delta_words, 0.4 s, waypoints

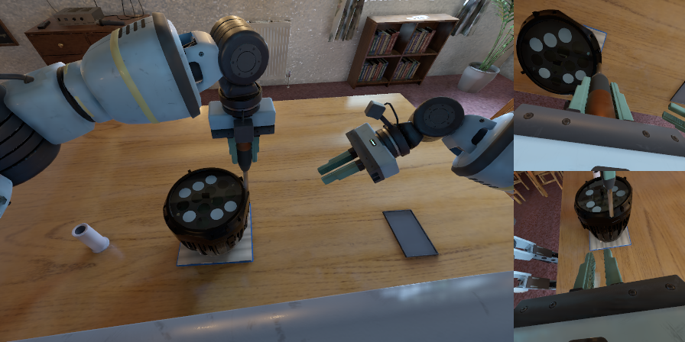R 150 360 305, -80 59 -10, -13 0 99, 16. L -26 327 327, 0 100 1, 99 0 12, 30. Base. Camera 630, 0 75 66, 100 0 0

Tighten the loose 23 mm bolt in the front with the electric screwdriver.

R away 1 tipaway 0 L down 8 away 1 tipaway 0 close 29
